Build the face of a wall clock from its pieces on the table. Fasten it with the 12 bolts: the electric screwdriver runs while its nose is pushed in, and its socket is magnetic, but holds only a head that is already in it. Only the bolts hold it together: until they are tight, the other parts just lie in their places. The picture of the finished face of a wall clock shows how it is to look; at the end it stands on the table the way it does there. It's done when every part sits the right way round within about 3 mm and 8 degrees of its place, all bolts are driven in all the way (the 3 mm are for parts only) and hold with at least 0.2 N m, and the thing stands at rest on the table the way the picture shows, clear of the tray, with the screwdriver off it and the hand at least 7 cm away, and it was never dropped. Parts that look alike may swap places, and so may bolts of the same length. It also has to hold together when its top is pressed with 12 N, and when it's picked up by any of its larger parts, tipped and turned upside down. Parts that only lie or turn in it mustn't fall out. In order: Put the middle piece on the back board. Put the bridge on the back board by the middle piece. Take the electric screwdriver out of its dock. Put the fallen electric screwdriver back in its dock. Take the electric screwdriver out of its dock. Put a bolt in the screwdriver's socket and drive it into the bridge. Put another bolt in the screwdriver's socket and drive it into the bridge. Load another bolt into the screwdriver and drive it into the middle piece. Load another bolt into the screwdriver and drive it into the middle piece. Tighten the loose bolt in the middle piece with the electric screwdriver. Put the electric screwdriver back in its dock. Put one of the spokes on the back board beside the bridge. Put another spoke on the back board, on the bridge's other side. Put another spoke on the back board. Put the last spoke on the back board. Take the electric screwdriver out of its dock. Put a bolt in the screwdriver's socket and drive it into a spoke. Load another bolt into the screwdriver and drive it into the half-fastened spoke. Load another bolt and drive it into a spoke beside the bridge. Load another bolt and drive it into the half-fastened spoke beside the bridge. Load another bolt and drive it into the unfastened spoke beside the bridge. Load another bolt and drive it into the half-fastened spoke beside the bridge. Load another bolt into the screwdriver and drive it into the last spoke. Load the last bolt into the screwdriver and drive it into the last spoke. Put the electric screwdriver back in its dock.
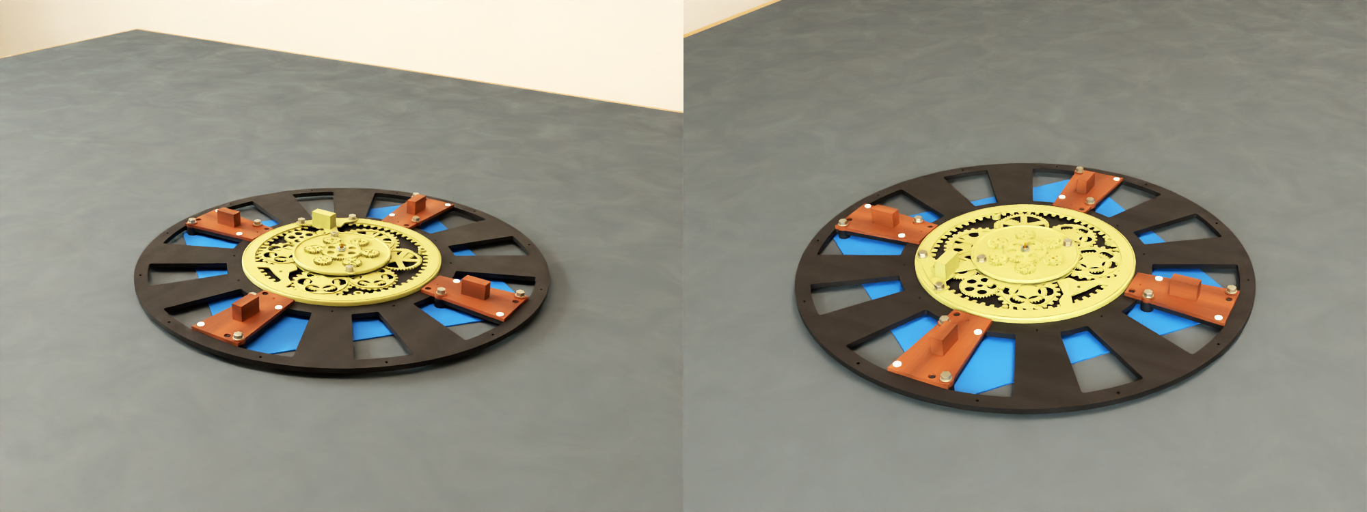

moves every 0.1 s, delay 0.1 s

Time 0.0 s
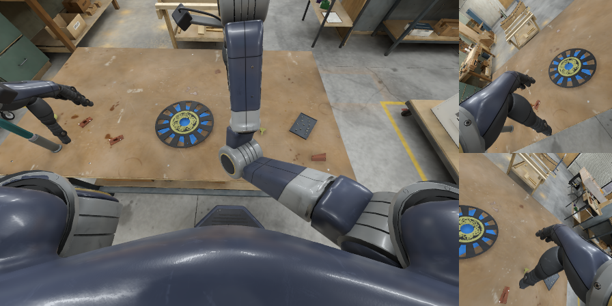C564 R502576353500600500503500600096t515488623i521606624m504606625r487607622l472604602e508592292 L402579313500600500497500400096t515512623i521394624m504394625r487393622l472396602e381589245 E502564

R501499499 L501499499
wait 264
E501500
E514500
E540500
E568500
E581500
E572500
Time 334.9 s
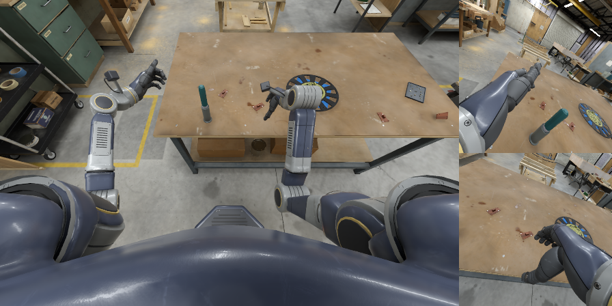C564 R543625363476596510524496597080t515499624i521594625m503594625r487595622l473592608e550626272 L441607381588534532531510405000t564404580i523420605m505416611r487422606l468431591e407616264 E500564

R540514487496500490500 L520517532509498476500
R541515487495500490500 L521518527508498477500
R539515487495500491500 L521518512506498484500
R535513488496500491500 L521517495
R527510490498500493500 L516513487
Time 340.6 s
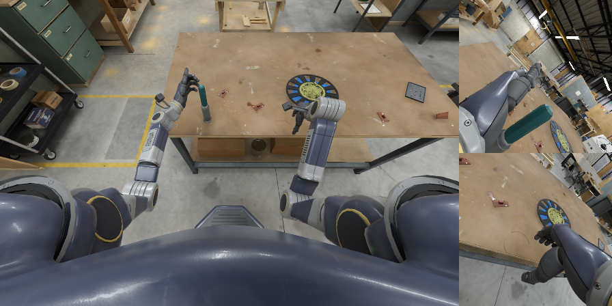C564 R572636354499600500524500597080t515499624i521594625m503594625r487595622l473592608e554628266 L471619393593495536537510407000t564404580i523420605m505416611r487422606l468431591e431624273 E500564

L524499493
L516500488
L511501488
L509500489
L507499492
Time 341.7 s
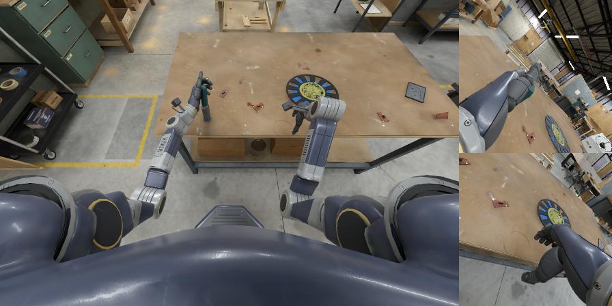C564 R572636354499600500524500597080t515499624i521594625m503594625r487595622l473592608e554628266 L485619388593495536537510407000t564404580i523420605m505416611r487422606l468431591e436626269 E500564

Lt500501501i500505499m500502499
Lt499508508i499520494m500512496r500507498l500501500
Lt490518517i498533476m500534480r501523491l502511496
Lt477525519i498530466m500538466r502537473l506525485
Lt474521513i498516470m501527462r503530459l508528471
Lt483509504i499506483m500511474l509517472
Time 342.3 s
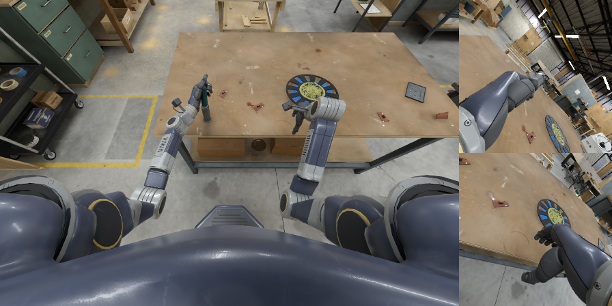C564 R572636354499600500524500597080t515499624i521594625m503594625r487595622l473592608e554628266 L485619388593495536536510407000t553422597i521453582m505449591r488447594l469446586e436626269 E500564

Lt490507503i500501489m500504489l505506479
Lt495502500i500499492m500500494r500500492
Lt496504501i500497493m500498494l502500486
Lt497503499i500497492m500497493r500499492l501498483
Lt499502498i500496492m500497493r500498491l501497482
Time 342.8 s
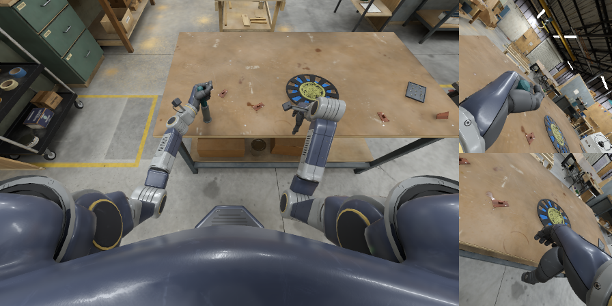C564 R572636354499600500524500597080t515499624i521594625m503594625r487595622l473592608e554628265 L485619388593495535536511407000t534435603i521461568m505462569r490465567l476464566e436626269 E500564

Lt499500498i500495492m500497493r500498490l501496482
Lt499500499m500496493r500497490l501494482
Li500494492m500495493r500496490l501494482
Lt500497498i500493492m500495493r500496489l501493481
Lm500494493r500495488
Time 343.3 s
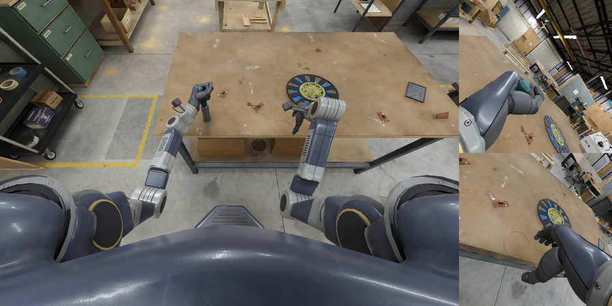C564 R572636354499600500524500597080t515499624i521594625m503594625r487595622l473592608e554628265 L485619388593494535536511407000t533438601i520462566m506463567r490466565l477466564e436626269 E500564

Lt500496498i500492492m499494492r500494488l501493481
Lt500498500m499493492r500494488
Lt500498500i500491492r500493487l502494480
Lm500492492l502495481
Lt500497500
Ll502495481
Lt500496500m499491491r499494487
Lt500495498
hold
Lt500494496i500491493
hold
Lt500494496
Lt499494496r499494486l503495481
hold
Lt499493495
L499499498
L499498499
L500496500
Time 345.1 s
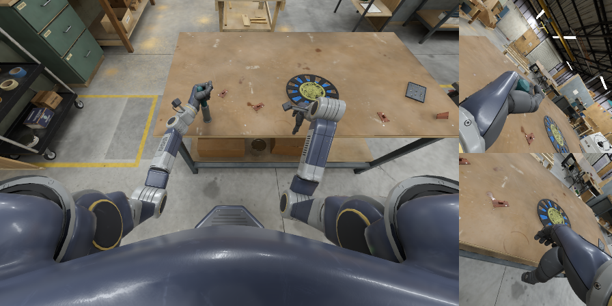C564 R572636354499600500524500597080t515499624i521594625m503594625r487595622l473592608e554628265 L485619388593494535536511407000t535435602i520461566m505462566r490467563l478466564e436626269 E500564

L500493502r500493487
L501486502i500492492l502495481
L500478502t500493495e488496506
L501474500
L500471500l501495482
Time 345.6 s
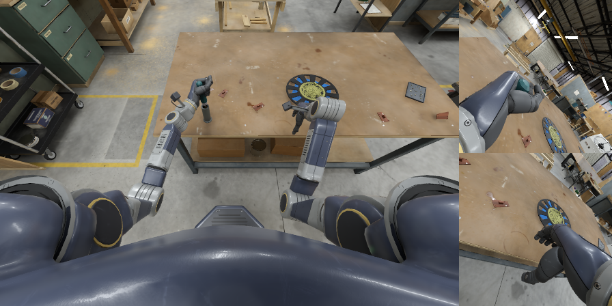C564 R572636354499600500524500597080t515499624i521594625m503594625r487595622l473592608e554628266 L485612390593495536537510407000t535435602i520461566m505462566r491467563l478466563e434625271 E500564

L500470500t499493496
L500470500
L501470500e477487513
L501470499i501492492l501495482
L500470499m500492491r499492488
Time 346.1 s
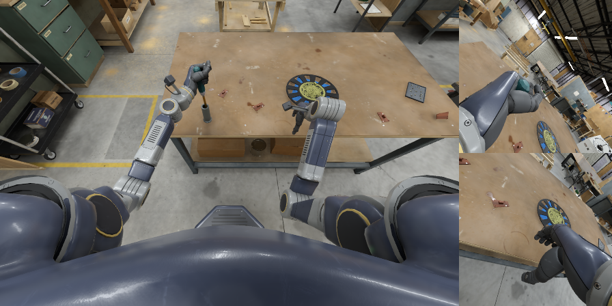C564 R572636354499600500524500597080t515499624i521594625m503594625r487595622l473592608e554628266 L485597390593495537537510408000t535435602i520461566m505462566r491467563l477466563e424621275 E500564

L501471499t499493495e467472518
L501477499e467469518
L500485499e474473515
L500491499e484481510
Lr499492489
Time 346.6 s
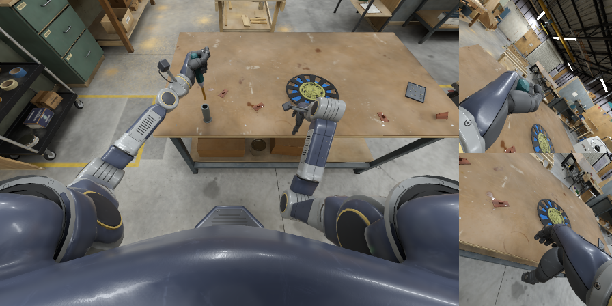C564 R572636354499600500524500597080t515499624i521594625m503594625r487595622l473592608e554628266 L486586390593495536537510408000t535435602i520461566m506462566r491467563l477466563e407607283 E500564

L500498498500500501500
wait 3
Ll500495482
hold
Lt498493495
hold
Ll501495482e507507498
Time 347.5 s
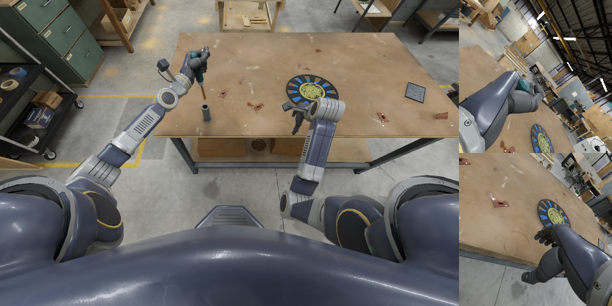C564 R572637354499600500524500597080t515499624i521594625m503594625r487595622l473592608e554628265 L486586390593495536537510407000t535435602i520461566m506462566r491467564l477467563e405605284 E500564

Li500492491
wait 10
Lt499494496
hold
Ll502495482
Lm499492491
hold
Lr500493488
hold
hold
Ll501495482
Lt500494496
hold
Lr499493488
hold
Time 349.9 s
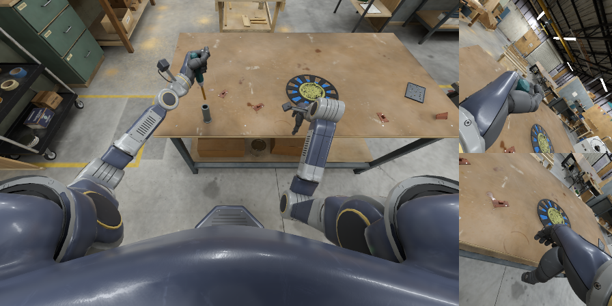C564 R572637354499600500524500597080t515499624i521594625m504594625r487595622l473592608e554628265 L486586390593495536537510408000t535435601i520461566m506462566r491467564l477467563e407607283 E500564

hold
Lt499494496
hold
hold
Lm500492491
Li501492491
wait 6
Rm501499500
Rt500497500i498504500m500486497r500492500l499501500
Rt500493500i496508500m501464482r500470491l502481502 Ll500495482
Rt500490499i495509499m502455460r502448464l506453489 Ll501495482
Ri496506499m502469456r503458449l507449462 Lt498494497
Rr502482459l503472452
Rr501498481l500495468
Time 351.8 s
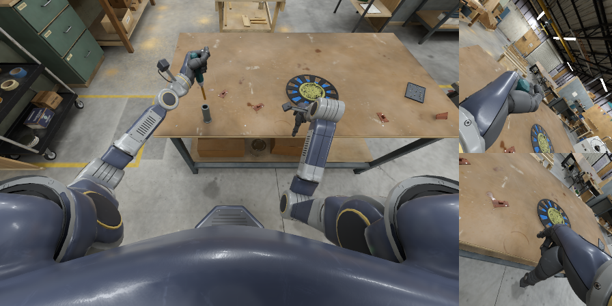C564 R572637354499600500524500597071t515489623i516605624m506546586r489542586l478543594e554628265 L486586390593495536537510408000t535435602i520461566m506462566r491467564l477467563e407607283 E500564

Rm500499497l500502489
Rr500500498l501500498
Rm500500499l501500498 Lt499493495
hold
R501498500t500507501i500492501l500501498 L497498498
R502497503t500511501i500488501 L492497496
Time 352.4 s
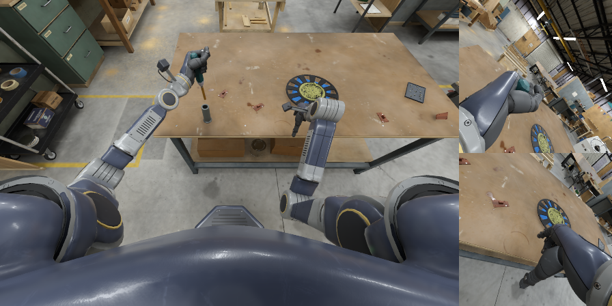C564 R572637354499600500524500597070t515489623i515604624m506544574r490540566l479538560e554628265 L486586390593495536537510407000t535435602i520461566m506462566r491467564l477467563e407607283 E500564

R504495506t500513500i500489500 L483495493500499501500i500492492
R506492510t500511497i500494498 L471493489500498501500
R507490513500500499500t500511491i500491488 L462491486500498501500
R508488515t501511487i500490488 L458490485500498500500t499493495
R508489515t501510498i500495501m500500499r500500499l500500499 L457489484500498500500
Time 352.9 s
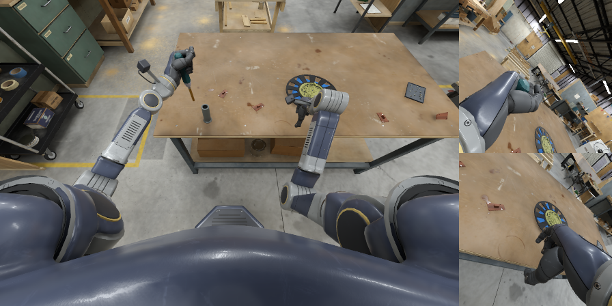C564 R575633360500600500523500597039t515509618i515583619m506544574r490540566l479539560e555626271 L471583385592495539540510409000t535435602i520461566m506462566r491467564l477467563e404609275 E500564

R509490514t500512497i501489497m500500497r500500497l500500498 L457489484500497501500e494505476
R508491512t500512495i502485492m500500497l501500497 L457488484500497501500e493502478
R505493508t501515492i503483488m500500497r500500497 L457489484500498501500e494501480
R503496503t501510495i502492495m500500497r500500497l501501497 L456489484500498501500
Rt503518489i504483490m500500497r500500497 L457489484500498500500e495500483
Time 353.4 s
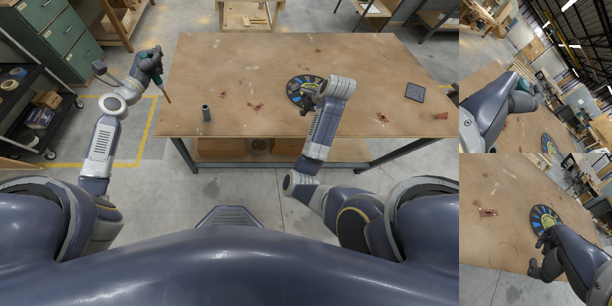C564 R578629366500600500523500597009t516530610i518564609m506544571r490540563l479539556e557622280 L447578377590495544545510411000t535434602i520461566m506462566r491467563l477467563e401613261 E500564

Rt503516489m500500497r500500497l500500498 L457489484500498500500t499494495
Rt502510493i501491495m500500497r500500497l500500498 L457489484500498501500e494497486
Rt499493503i498508505m500500506r500500502l500500502 L457489484500497501500
Rm500500506l500499503 L457489484500497501500i501492491e492495489
Rt500493504i498507504m500500506r500500503 L459489484500498501500
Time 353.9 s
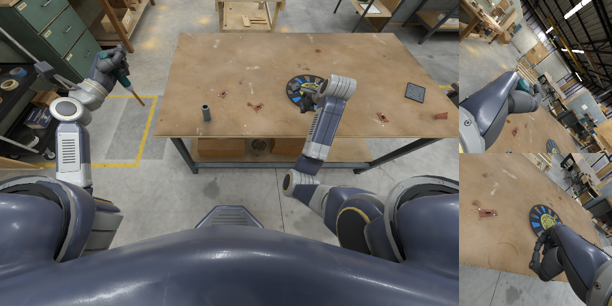C564 R579629367500600500524500597000t518538604i520557606m506543571r490540561l479540555e557622281 L423572369587495549549510413000t535434601i520461566m506462566r491467563l477467563e399612252 E500564

Rt500497502r500500502l500500502 L461489485500498501500t499495497e491493492
Rr500500502l500500502 L468491488
Rr500500502 L479493492500499501500m499492491l501494483
Rr500500502l500500502 L491496495r499492490
L497498498
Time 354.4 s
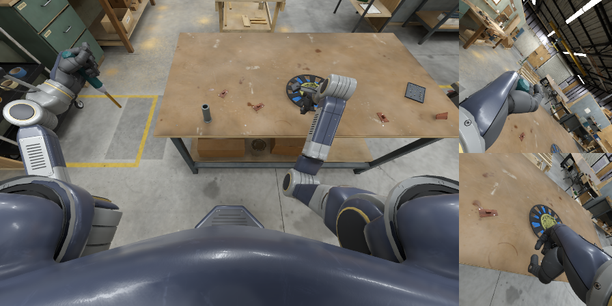C564 R579628367500600500524500597003t517534606i518561608m506543574r490540564l478539558e557622281 L406568364586496552552510415000t535434601i520460566m505462566r491468562l477468561e396610248 E500564

Rr500500501 L501498499500500500500t499495497r499491491l500491483
L502498499
hold
Lr499491491
Lm500492491 B501496500
Lt499495497r499491492 B503491500
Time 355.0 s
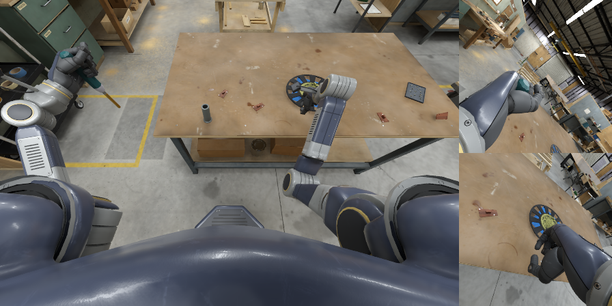C564 R579628367500600500524500597003t518534606i518561608m506543574r490540566l478539560e557622281 L405568364586495552552510415000t535434601i520460566m505461566r491468562l478468561e396610248 E500564

B504486500
B506482500
B508477501
B509472501
B510468501
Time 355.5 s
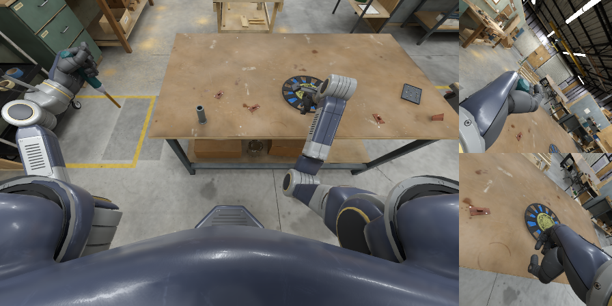C564 R579628367500600500524500597003t518534606i518561608m506543574r490540566l478539560e559622281 L405568364586495552552510415000t535435602i520460566m505461566r491467564l478468561e398610249 E500564

B511463501
B513459501
B514455501
B515452501
B516448501
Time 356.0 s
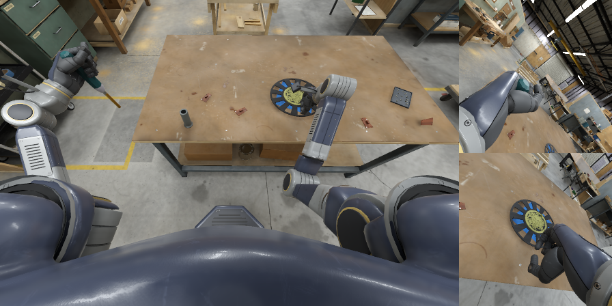C564 R579628367500600500524500597003t518534606i518561608m506543574r490540566l478539560e558622281 L405568364586495552552510415000t535435602i520460566m505461566r491467564l478468561e396610249 E500564

Lm500493490 B518445501
R501500499 Lr499493490 B519442501
B519439502
Lr499493489l501491483 B520436502
B521434501
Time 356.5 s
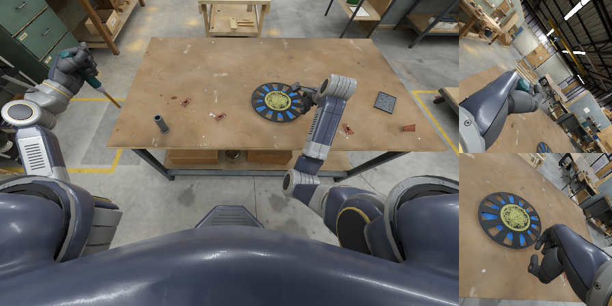C564 R579628367500600500524500597003t518534606i518561608m506543574r490540566l478539560e557622281 L405568364586495552552510415000t535435602i520460566m506462566r491467564l478468561e396610248 E500564

B521433501
B521432502
B522431502
B522430502
Ll500491483 B522430502
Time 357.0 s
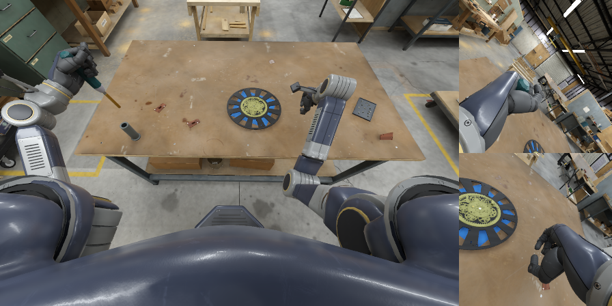C564 R578628367500600500524500597003t518534606i518561608m506543574r490540566l478539560e557622281 L405568364586495552552510415000t535435602i520460566m506461566r491468562l478468561e396610248 E500564

B522430501
Li500493490m499493490r499491492 B523430501
B522430502
B522431502
B521433501
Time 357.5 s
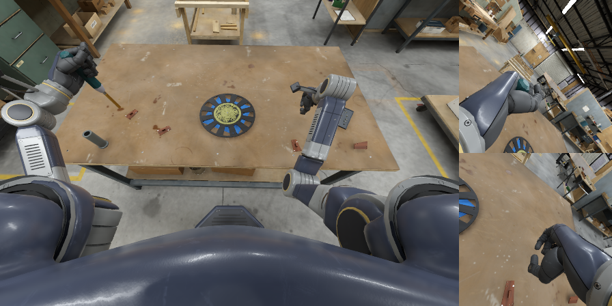C564 R578628367500600500524500597003t518534606i518561608m506543574r490540566l478539560e557622281 L405568364586495552552510415000t535435602i520460566m505461566r491467562l478468561e396610248 E500564

B520435501
Lt499496497 B520437502
B519440502
B518443501
B517445501
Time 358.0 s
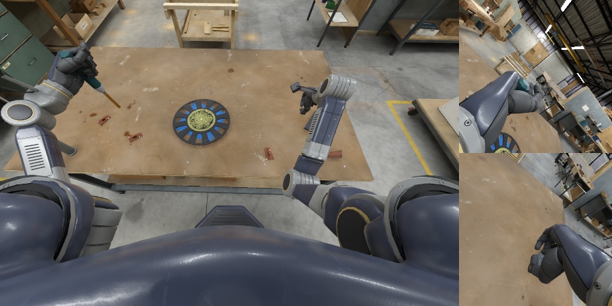C564 R578628367500600500524500597003t518534606i518561608m506543574r490540566l478539560e557622281 L405568364586495552552510415000t535435602i520460566m505461566r491467562l478468561e396610248 E500564

Lr500491492 B517448501
B516452501
B514456501
B512460501
Li501493490r499491493 B511464501
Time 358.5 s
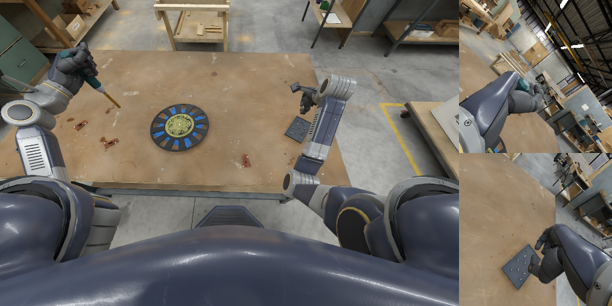C564 R578629366500600500524500597003t518534606i518561608m506543574r490540566l478539560e559622281 L405568364586495552552510415000t535435602i520460566m505461566r491467563l478468560e397610248 E500564

Lt499495498 B510468501
B509472501
Lr499492491 B507477501
Lt499495497 B506483500
B504488500
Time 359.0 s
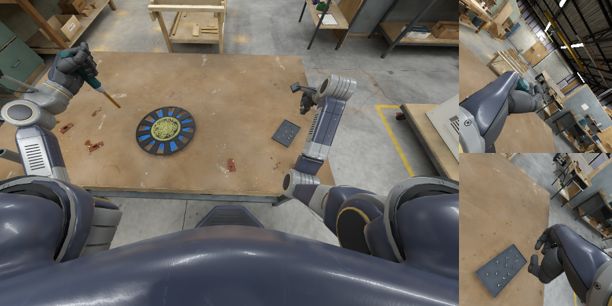C564 R578629366500600500524500597003t518534606i518561608m506543574r490540566l478539560e556622280 L405568364586495552552510415000t535435603i520460566m505462566r491466564l478468560e395610248 E500564

Lr499493490 B502492500
Lt499495496
Lm500493490
Lr499493489
hold
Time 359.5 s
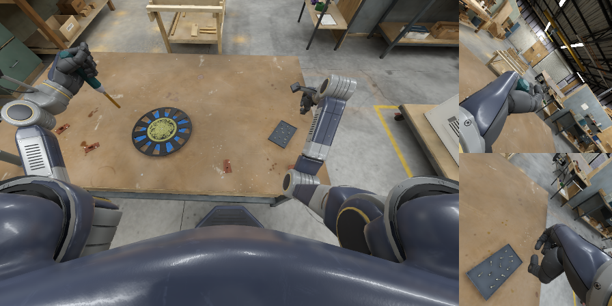C564 R578628367500600500524500597003t518534606i518561608m506543574r490540566l478539560e557622281 L405568364586495552552510415000t535435602i520460566m505462566r491466564l478468560e396610248 E500564

Lt499495497
Ll500491484
Lr499493489
hold
hold
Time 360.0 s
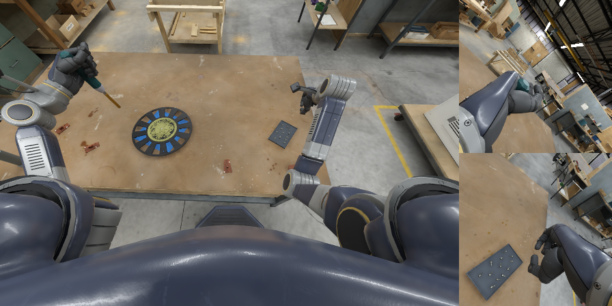C564 R578628367500600500524500597003t518534606i518561608m506543574r490540566l478539560e557622281 L405568364586495552552510415000t535435602i520460566m506462566r491467564l478468560e396610248 E500564

Lr499493489
hold
R501503499 L501502499
R501510499e500510501 L501509499e500510501
R501518499e500520502 L501517498e499519501
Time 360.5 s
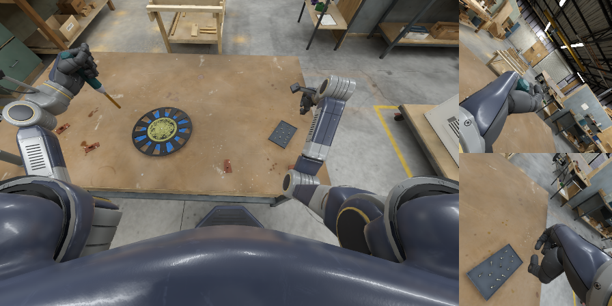C564 R578629367500600500524500597003t518534606i518561608m506543574r490540566l478539560e557622281 L405569364586495552552510415000t535435602i520460566m506462566r491468562l478468560e396610248 E500564

R501524499e500526502 L501523499e498525501
R501527499e500529502 L501525499r499492491e498527501
R500529498e500531502 L501527499e497529500
R500527498e501531503 L501526498r499491492e496529500
R501522499e501529505 L501522498t499495496e494527501
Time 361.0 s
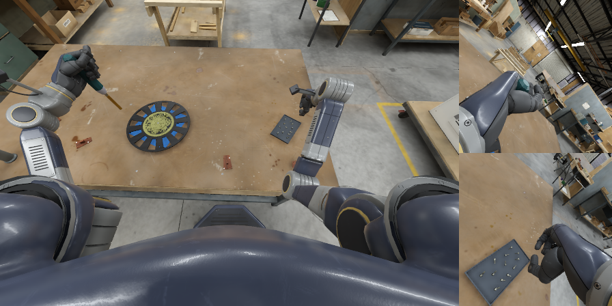C564 R578631366500600500523500597003t518534606i518561608m506543574r490540566l478539560e557623279 L405571364586495552552510415000t535435602i520460566m506462566r491468562l478468560e397611248 E500564

R501516499e501524506 L501515499e493521501
R501507499e501515506 L501506499e493512501
R501501499
Lr499491492
hold
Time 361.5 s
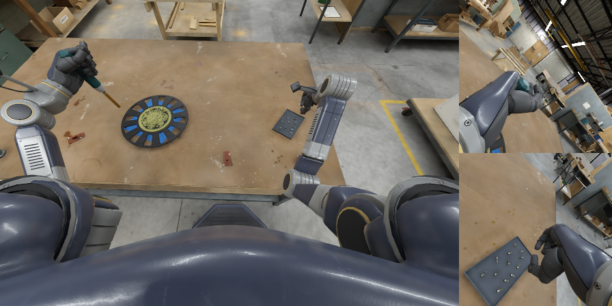C564 R578628366500600500524500597003t518534606i518561608m506543574r490540566l478539560e557622281 L405568364586495552552510415000t535434601i520460566m506461566r491467562l478468560e396610248 E500564

hold
hold
hold
Lt499495497
Li500493491r499491493
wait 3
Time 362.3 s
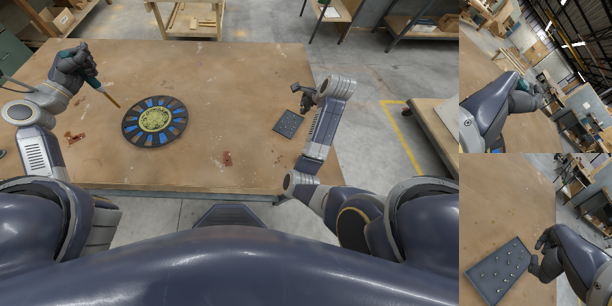C564 R578628367500600500524500597003t518534606i518561608m506543574r490540566l478539560e557622281 L405568364586495552552510415000t535434602i520460566m506462566r491466564l478468560e396610248 E500564

Lt499496497
hold
Lr499493490
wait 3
Lr499493489
R502500498 Lt499496498
R507501492500501500500
R514501485500502500500
R517502481 Lr499493489
R515502482500502501500 Li501493490
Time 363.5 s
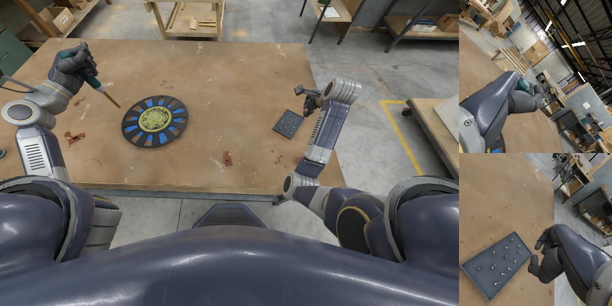C564 R582629362500600500525500597003t518534606i518561608m506543574r490540566l478539560e557623279 L405568364586495552552510415000t535435602i520460566m506462566r491467564l478468560e396610248 E500564

R509501488 Lt499495497
R504500496
Ll500490485
hold
hold
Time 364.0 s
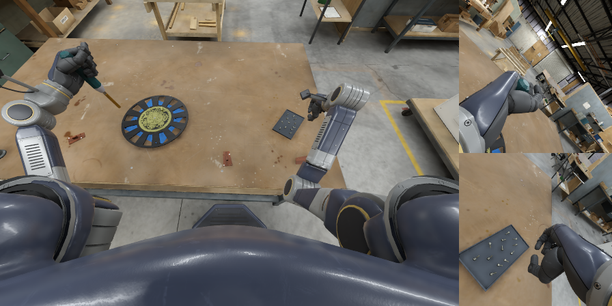C564 R585630359500600500527500596003t518534606i518561608m506543574r490540566l478539560e558624276 L405568364586495552552510415000t535435602i520460566m506461566r491468562l478468560e396610248 E500564

hold
hold
Lr500491492
hold
hold
hold
hold
hold
Lr499491492
hold
Lm499492490
hold
hold
hold
hold
Lr498491492
hold
Lt499494496l500491485
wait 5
Li500493490r499491493
hold
Lt499495496m500493490
Lr500492491
hold
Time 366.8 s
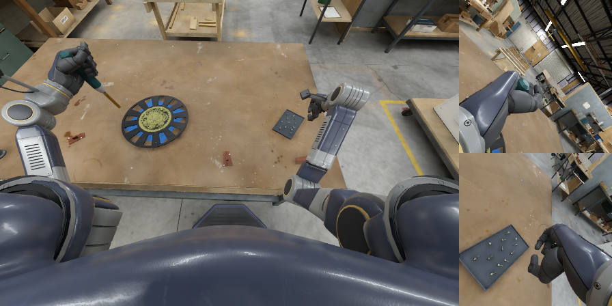C564 R585630359500600500527500596003t518534606i518561608m506543574r490540566l478539560e558624276 L405568364586495552552510415000t535434601i520460566m505461566r491466565l478468561e396610248 E500564

hold
hold
Lr499493490l499491484
hold
Lt499495497
Lr499493489
hold
hold
Lr499493489l500490485
Lt499496497
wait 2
Li501493490
hold
Ll500491484
hold
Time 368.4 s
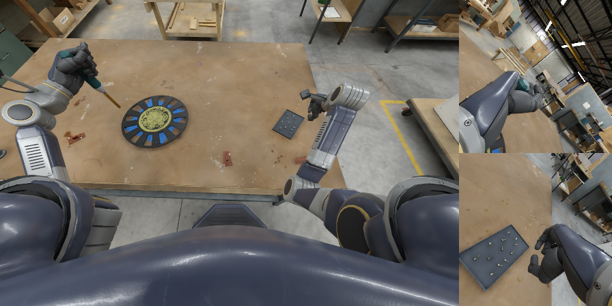C564 R585630359500600500527500596003t518534606i518561608m506543574r490540566l478539560e558624276 L405568364586495552552510415000t535435602i520460566m505461566r491467562l478468560e396610248 E500564

Lt499496498
hold
hold
hold
Lr500491492
Ll501490484
hold
hold
hold
hold
Lt499495497
Lr499491492l500491484
hold
hold
hold
Ll499491485
hold
Lr498491492
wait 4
Lr499491492
hold
Ll500491485
hold
hold
Lt499495496
Lr500491493
R499501499500503500500t500503499i500497499m500500499l501500499
R497503499501507500500t501506497i501494497m500500497r500500498l501500497 Ll501490484
R493507500501513500500t501508496i501492496m500500497r500500497 Lr499492491
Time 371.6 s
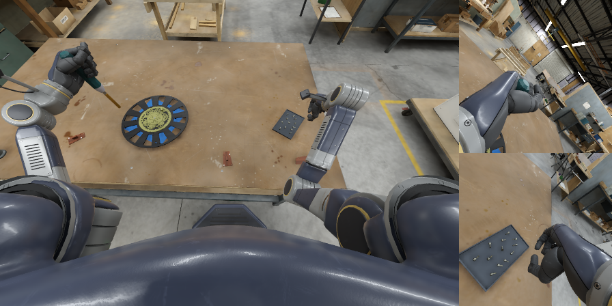C564 R585630359500600500530500595001t518535606i518559607m506543574r490540566l479539559e557625275 L405568364586495552552510415000t535434601i520460566m505461566r491466564l478468560e396610248 E500564

R490511500500518500500m500500497r500500497l501500497
R487513501500522500500t499496503i499504503m500500502r500500502l500500502
R486514500500524500500m500500502r500500502l500500502
R486514500500524499500m500500502 Lr499493490
R487514500500524500500m500500502r499501501l500500501
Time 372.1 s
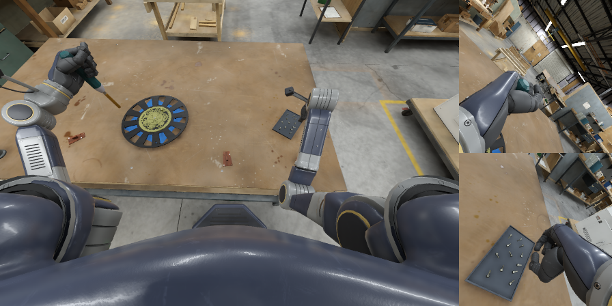C564 R579636360500600500559500580000t518537606i518558607m506543573r491540565l479539558e553626273 L405568364586495552552510415000t535434601i520460566m505461566r491466565l478468560e396610248 E500564

R488513501500523500500t500499500
R489512501500521500500r500500501l500500501 Lr499493489l500491485
R492508501500515500500
R495505500500509500500 Lt500495498
Lr499493489
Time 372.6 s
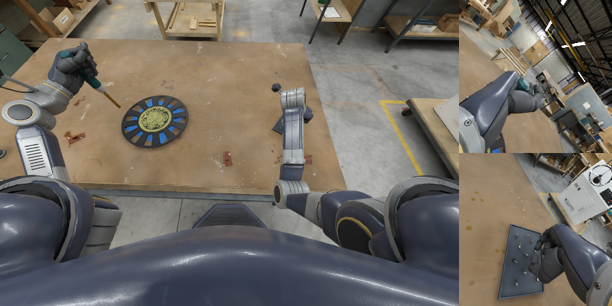C564 R572643360501600500586499550001t517535606i518559608m506543574r490540566l479539559e549625275 L405568364586495552552510415000t535434601i520460566m505461566r491466564l478468560e396610248 E500564

R500500499500501500500
Ll499491485
Lt499495496
R501500499
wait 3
Ll500490485
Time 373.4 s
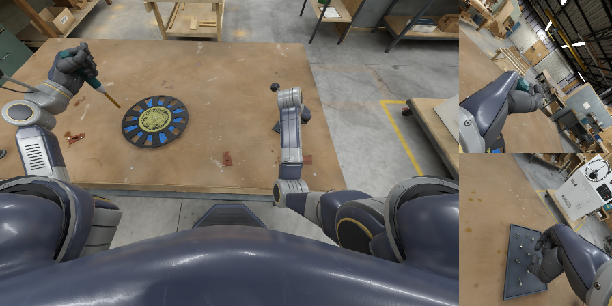C564 R572643360501600500588499548001t517535606i518559608m506543574r490540566l479539559e549625275 L405568364586495552552510415000t535435602i520460566m505461566r491467562l478468560e396610248 E500564

hold
Lr499492492
hold
hold
Li500493490
Lt498496497r499491492
hold
hold
Ll500490485
Lr500491492
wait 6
Lr499491492
hold
Li501493490m499493490
Lt500496497
hold
hold
Lr498491492
Lt499496498
hold
hold
hold
Lm500493490
Lr499491492
hold
hold
hold
R500501500
R499504501 Lr500491492
R498507503
